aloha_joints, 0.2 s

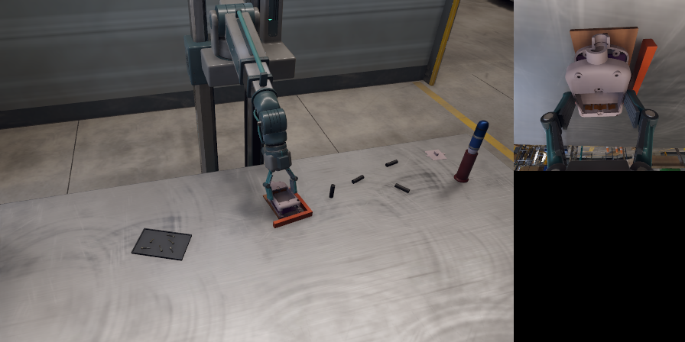R joints 1 76 59 35 3 -54 -12, 675 3 59, 38 5 -92, -16 99 -2, 70. Torso joints 670. Base. Camera 1572 -325 888, -76 21 -62, 26 97 1
[0.010, 1.332, 0.059, 0.035, 0.061, -0.937, -0.207, 0.73, 0.670, 0.000, 0.000, 0.000]

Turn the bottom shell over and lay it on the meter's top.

[0.002, 1.310, 0.059, 0.035, 0.034, -0.906, -0.192, 0.63, 0.670, 0.000, 0.000, 0.000]
